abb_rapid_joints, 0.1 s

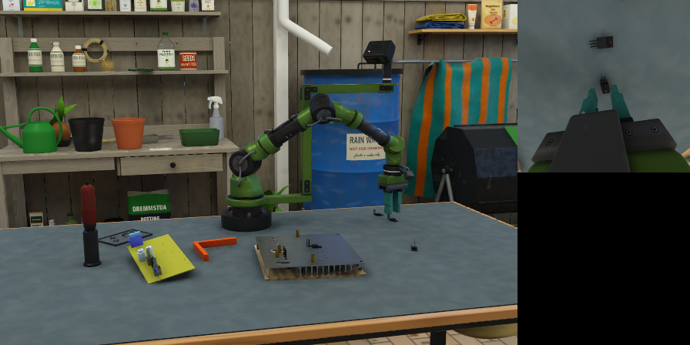R joints -56 52 43 83 -58 71 -113, 62 495 40, 0 0 -100, -35 94 0, 28. Camera 1863 -316 510, -97 19 -17, 19 98 -1
MoveAbsJ [-56.0,51.6,42.9,83.1,-57.6,71.2,-113.3], vmax, fine, tool0;
g_MoveTo 27.7;

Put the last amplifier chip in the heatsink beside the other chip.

MoveAbsJ [-56.1,52.3,42.6,83.1,-57.8,70.4,-112.9], vmax, fine, tool0;
g_MoveTo 34.7;
